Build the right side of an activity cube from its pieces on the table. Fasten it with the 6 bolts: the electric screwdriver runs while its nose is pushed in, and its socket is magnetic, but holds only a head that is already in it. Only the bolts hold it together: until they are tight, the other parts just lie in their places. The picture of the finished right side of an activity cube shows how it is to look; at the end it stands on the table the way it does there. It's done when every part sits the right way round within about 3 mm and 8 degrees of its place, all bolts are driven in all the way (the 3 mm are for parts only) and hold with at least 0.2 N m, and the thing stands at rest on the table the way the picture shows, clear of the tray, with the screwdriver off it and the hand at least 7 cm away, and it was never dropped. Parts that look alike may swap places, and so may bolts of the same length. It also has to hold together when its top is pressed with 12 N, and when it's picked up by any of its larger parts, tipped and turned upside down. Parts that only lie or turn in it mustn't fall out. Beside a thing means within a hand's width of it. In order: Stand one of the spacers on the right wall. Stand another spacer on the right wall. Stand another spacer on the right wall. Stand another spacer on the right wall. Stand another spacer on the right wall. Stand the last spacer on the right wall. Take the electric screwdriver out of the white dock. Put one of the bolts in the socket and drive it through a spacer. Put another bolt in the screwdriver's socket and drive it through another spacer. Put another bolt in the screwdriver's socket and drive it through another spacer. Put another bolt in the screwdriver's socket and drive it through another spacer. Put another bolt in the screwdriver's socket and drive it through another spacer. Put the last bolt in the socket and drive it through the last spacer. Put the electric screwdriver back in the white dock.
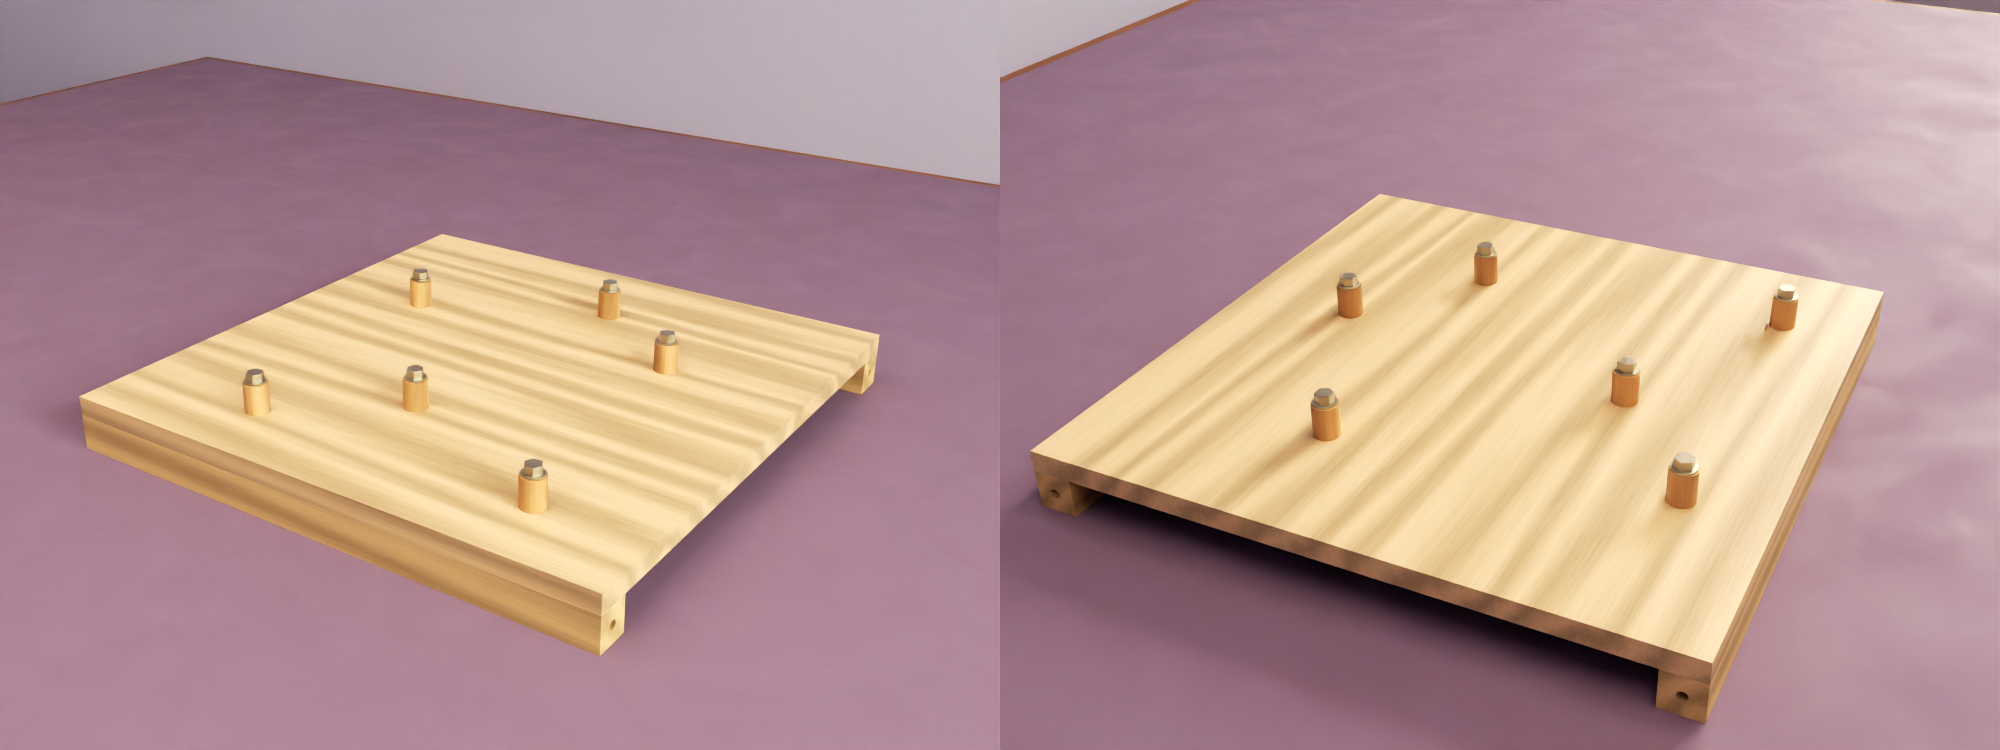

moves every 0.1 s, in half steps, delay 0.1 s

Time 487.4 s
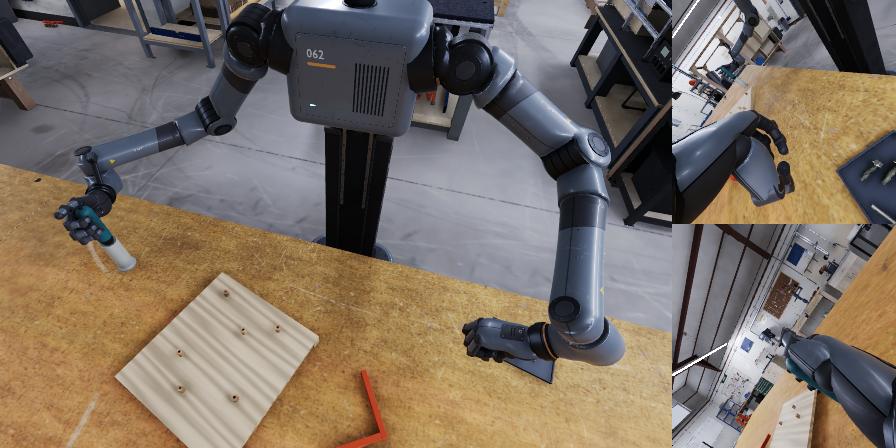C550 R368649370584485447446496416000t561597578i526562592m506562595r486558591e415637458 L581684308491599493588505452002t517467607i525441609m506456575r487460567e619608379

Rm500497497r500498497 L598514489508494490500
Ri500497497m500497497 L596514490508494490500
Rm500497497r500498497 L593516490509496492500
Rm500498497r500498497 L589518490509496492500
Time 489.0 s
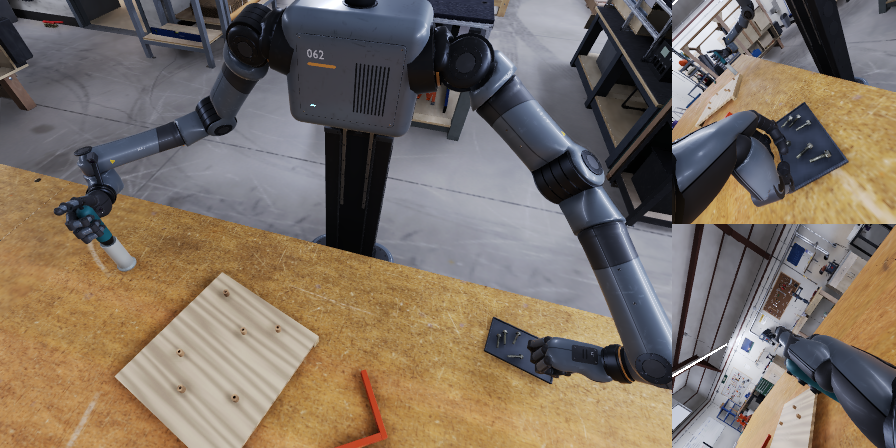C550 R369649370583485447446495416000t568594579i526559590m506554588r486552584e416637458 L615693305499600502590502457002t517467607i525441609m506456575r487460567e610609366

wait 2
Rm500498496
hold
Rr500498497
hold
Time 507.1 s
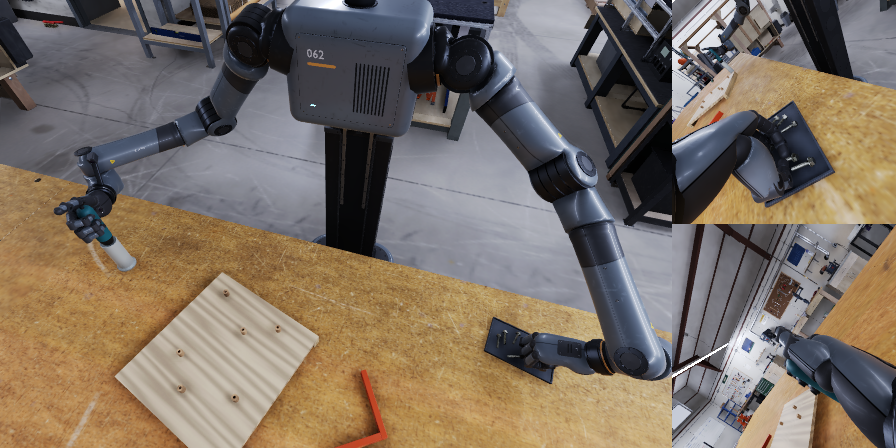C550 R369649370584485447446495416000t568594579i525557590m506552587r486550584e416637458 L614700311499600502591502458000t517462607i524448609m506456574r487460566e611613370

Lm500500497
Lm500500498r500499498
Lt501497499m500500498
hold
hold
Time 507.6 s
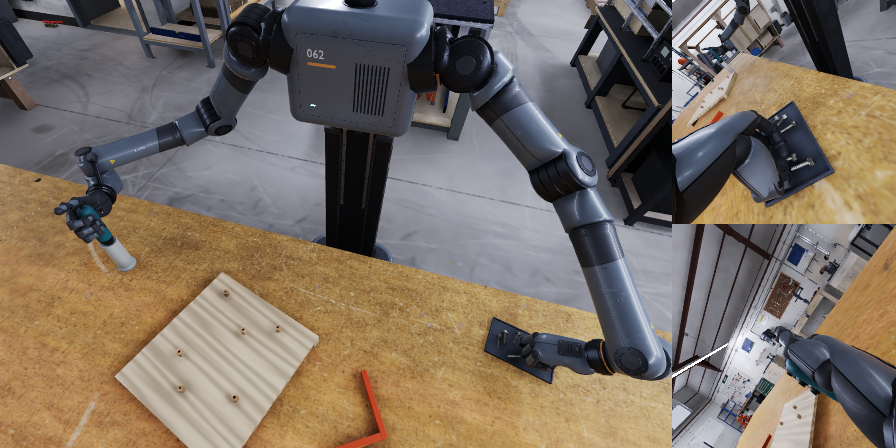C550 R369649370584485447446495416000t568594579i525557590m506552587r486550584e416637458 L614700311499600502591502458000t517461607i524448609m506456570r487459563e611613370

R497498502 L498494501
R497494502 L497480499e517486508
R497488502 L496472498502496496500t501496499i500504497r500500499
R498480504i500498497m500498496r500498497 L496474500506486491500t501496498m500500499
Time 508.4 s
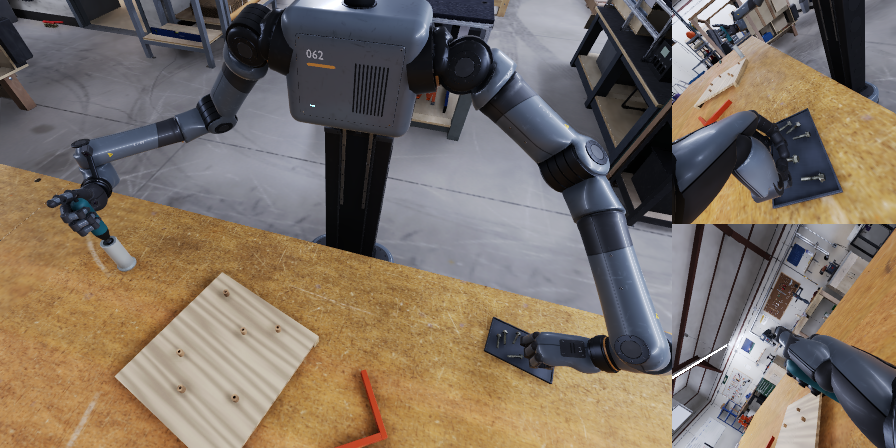C550 R368642370583485447446496416000t568594579i525556589m506551586r486549583e416636461 L612694311507599512597496477000t517461607i524448609m506456569r487459562e616609374

R501452502e495490522 L490492499515470490500
R499452503i500498496r500499497 L488492500515470490500
R498454501 L487492501516470492500
R498454501i500498496m500498496 L488492500516470492500
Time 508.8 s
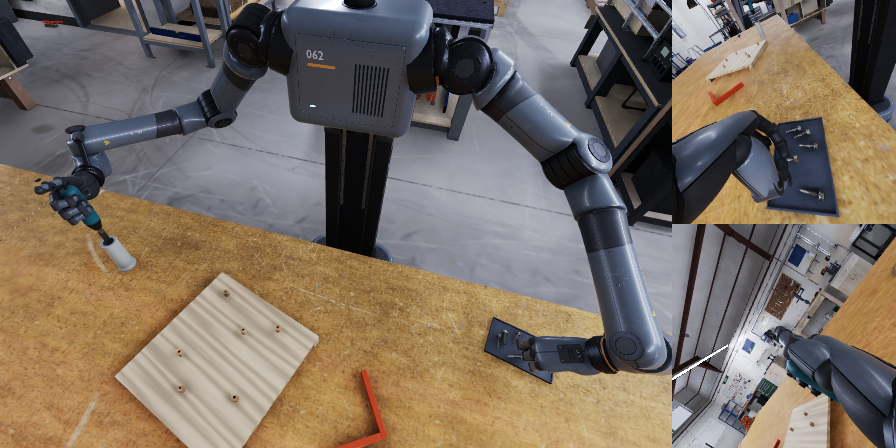C550 R368632370583485447446496416000t568594579i525555589m506550586r487548582e415634465 L610692311510596526599490499000t517461607i524448609m506456569r487459562e617608374

R498452501r500499497 L488494500517470494500
R500448500i500498496 L487496501517470494500
R504448500499498503500m500498495 L484496501518470495500m500500501
R513452499499492503500i500498496r500499497 L484494501518470495500
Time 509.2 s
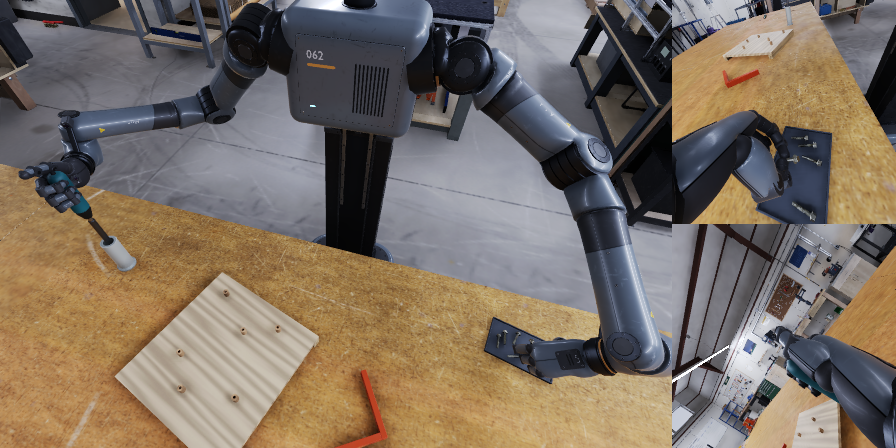C550 R368621370584485448447495416000t568594579i525554589m506549586r487548582e414633467 L607690312507591541597483520000t517461607i524448609m506456569r487459562e616608374

R531454497498484501500 L484494501518470498500
R552456492498474501500i500498496r500499497e487488501 L482494502518470498500
R565460486497470499500 L481494503519470500500
R571466480497472499500i500498496r500499496 L481494503520470501500e501496497
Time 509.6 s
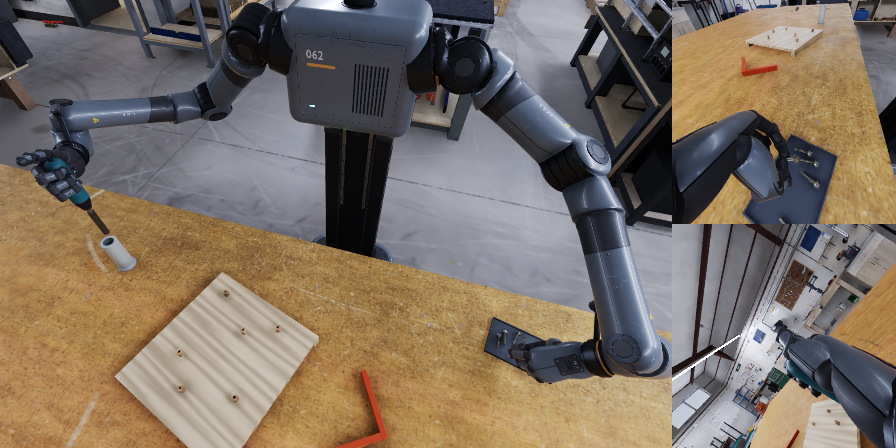C550 R378612369591484463462494408000t568594579i525554589m506549586r487547582e412631467 L602689313498584554590478538000t517461607i524448609m506456570r487459562e616608373

R574470474497476499500 L478494502518470502500i500505497
R575472473500480500500i500498496 L477494501518470502500
R577474472500484500500r500499496e502500496 L476494504517470504500
R580476469497486499500i500498496 L476494506518468505500
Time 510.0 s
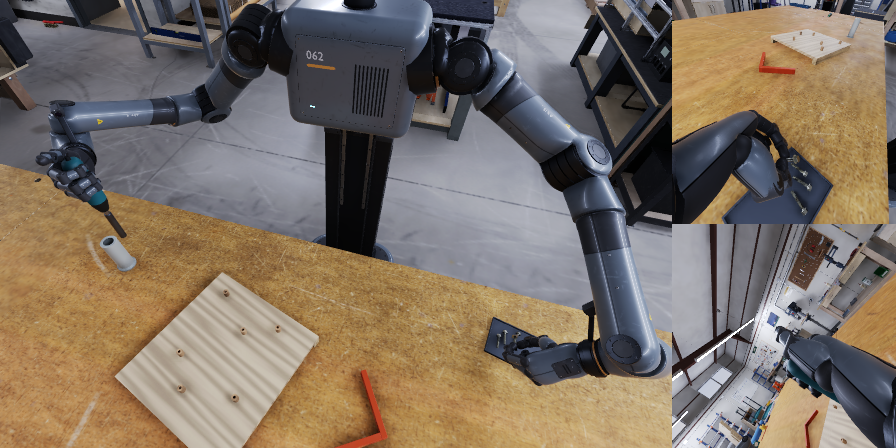C550 R395606364596482478476494403000t568594579i525553589m506549585r487546581e412632466 L596687313483576563579473554000t517461607i524448609m506456570r487459562e617608374

R579474468497486499500m500499495 L474494505519468507500
R578474469500488500500r500499496 L471494502517470508500
R579474468500490500500e497500492 L469494503517470508500
R580476465498490501500i500498496m500499495 L470494505517470508500
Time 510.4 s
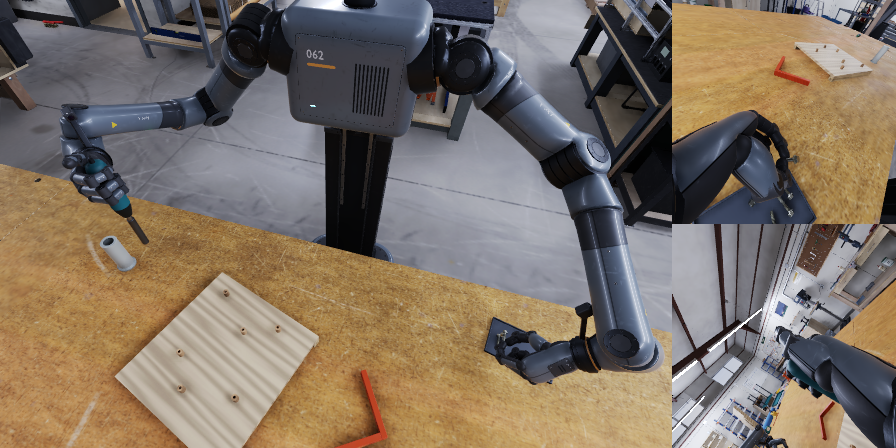C550 R412601357597481487486493401000t568594579i525553589m506548585r487545581e412633463 L589685314464565567567468567000t517461607i524448609m506456570r487459562e618609376

R581478467498492501500r500499496 L470492505515470509500
R579482468500492500500 L466494506515470512500
R581486467500492500500m500499495 L461494506515470512500
R581486464498494501500r500499496e493502478 L459494507513470513500
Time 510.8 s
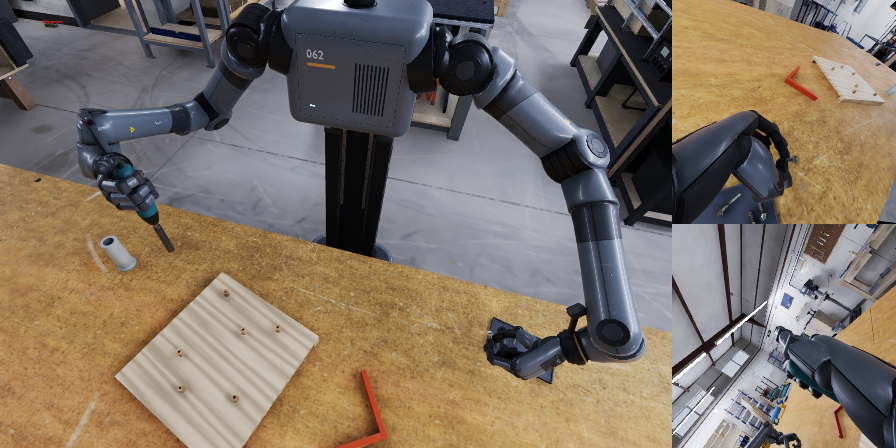C550 R430597350598480495493492401000t568594579i525553589m506548585r487545581e412634459 L581683315444554563553464577000t517461607i524448609m506456570r487459562e620609381

R581486464499496503500m500499495 L458492506513468513500
R577484464501496502500 L455494508514468515500
R577484464500496500500i500498495m500499495 L452494507513470516500
R576486463500496500500r500499496 L451496508510470515500
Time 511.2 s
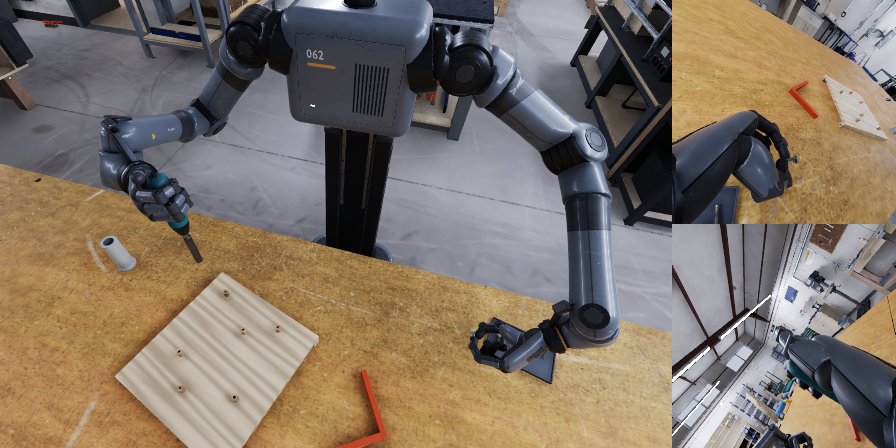C550 R447594342598480499497492400000t568594579i525552589m506547585r487544580e411635452 L570682316426541553538461584000t517461607i524448609m506456570r487459562e623610388

R575486461500496500500 L445494507508468516500e511500531
R572484460m500499495 L441494508509468518500
R573484462499498503500r500499496 L436492508509470518500
R575484465499498503500e485492450 L431494507506470517500t502497499
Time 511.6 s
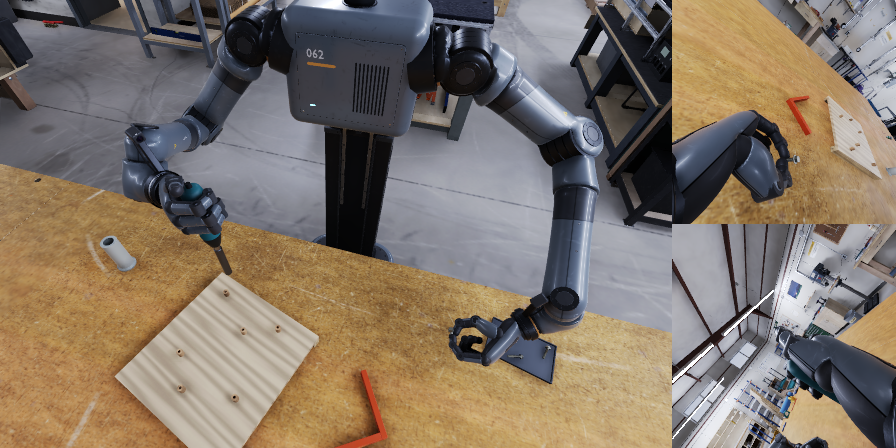C550 R464591334598480503501491400000t568594579i525552588m506547584r487543580e409634441 L557680316411527536523458588000t517461607i524448609m506456570r487459562e625611395

R570486469i500498495m500499495 L424494508506470517500
R561492473501500502500r500499496 L422494512505470518500
R548496478 L419492514504470517500
R536496482500500500500 L416492514504472517500e493518514
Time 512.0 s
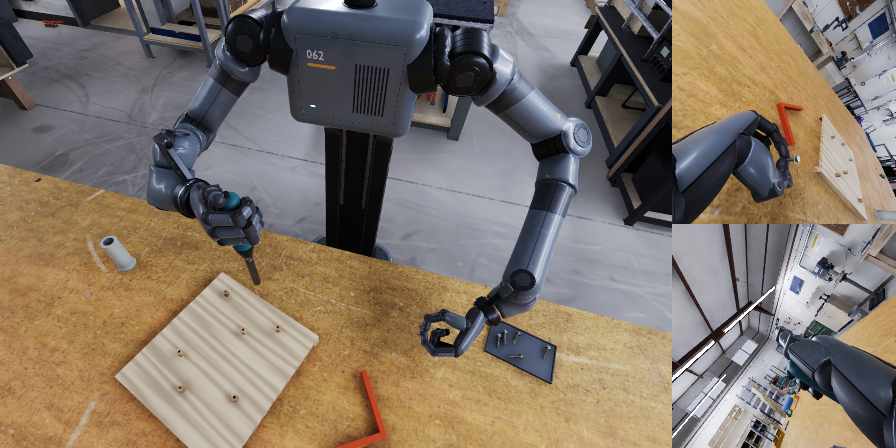C550 R477589328598480504503492400000t568594579i525551588m506546584r487543580e408633432 L540678317402514516509457590000t517461607i524448609m506456570r487459562e624615401

R521496489m500499495r500499496 L412492512501474516500
R508498495i500498495 L413494509501474516500
Rr500499495 L414494508500476514500
L414492508499478513500
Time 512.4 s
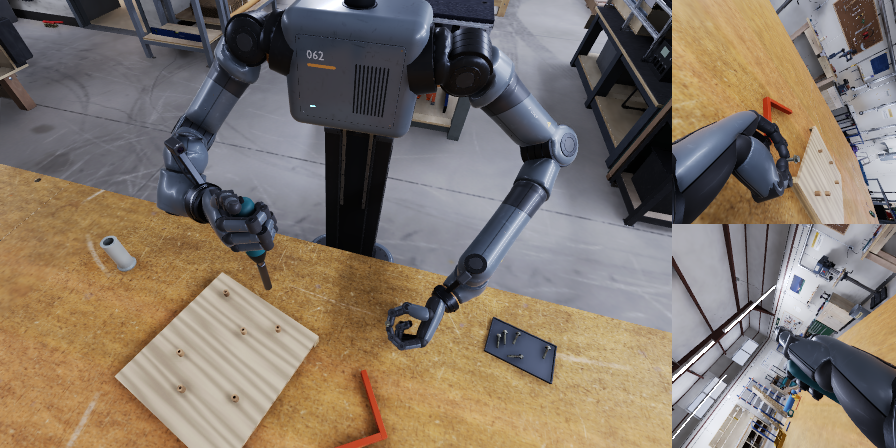C550 R480589326598479504503492400000t568594579i525550588m506546584r487542579e408633430 L521676318400502497497456590000t517461608i524448609m506456570r487459562e620622402

Rm500499495 L411494510500480512500
Ri500498495 L408498512500482512500
L405498512499484510500e447550492
Rm500499494 L404496510498484508500
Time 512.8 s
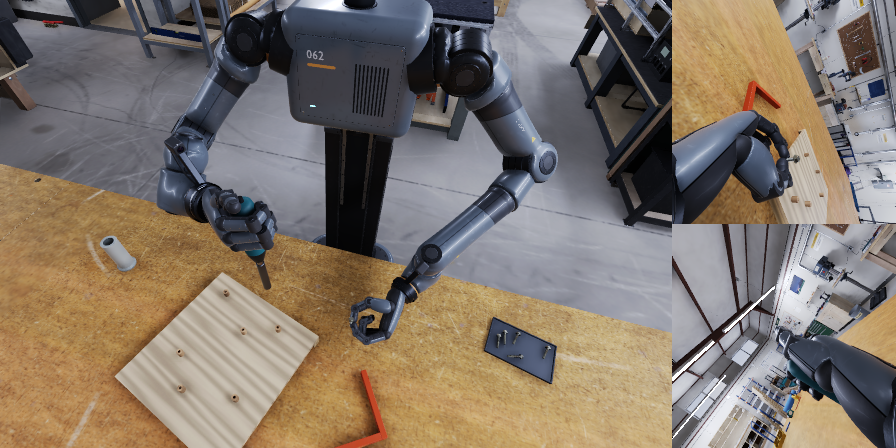C550 R480589326598479504502492400000t568594579i525550588m506545584r487542579e408633430 L501675320402493484488456589000t517461608i524448609m506456570r487459562e610632399

L403496508497486507500
L402498506499490506500
L403500505
L408502509
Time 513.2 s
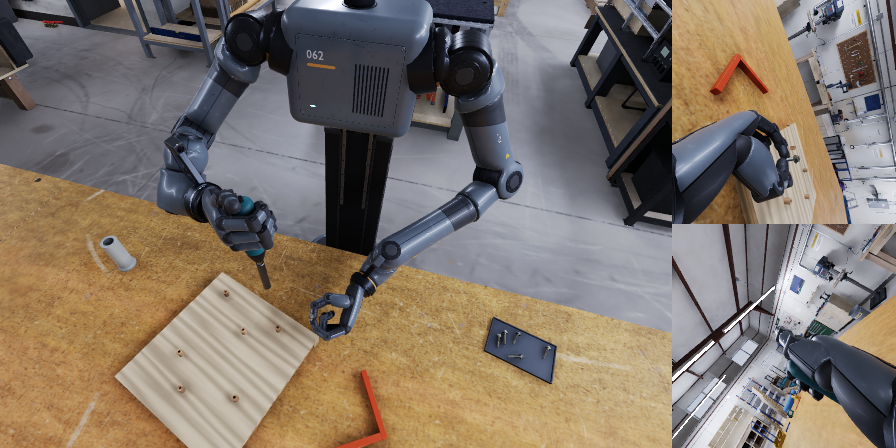C550 R480589326598479504502492400000t568594579i525550588m506545583r487542579e408633430 L480674321403489477484456588000t517461608i524448609m506456570r487459562e595641397

L421500511
L439498509
L461498506
L483500504
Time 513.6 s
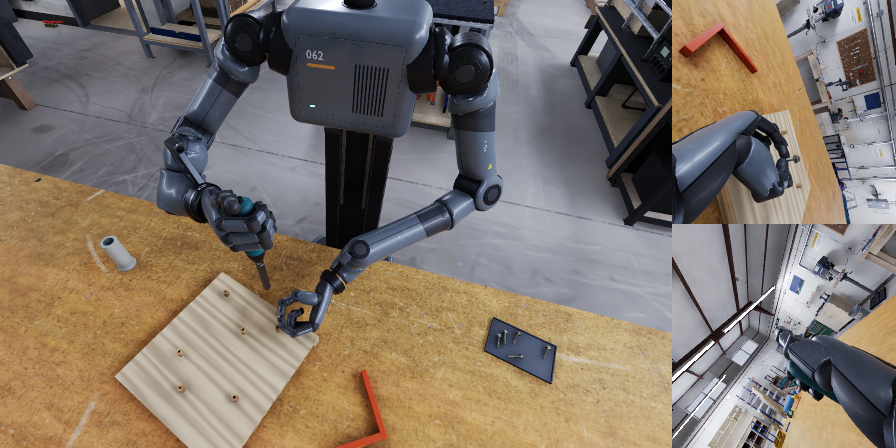C550 R480589326598479504502492400000t568594579i525550588m506545583r487542579e408633430 L466674323403489477484456588000t517461608i524448609m506456570r487459562e585644393

L498500501
hold
hold
hold
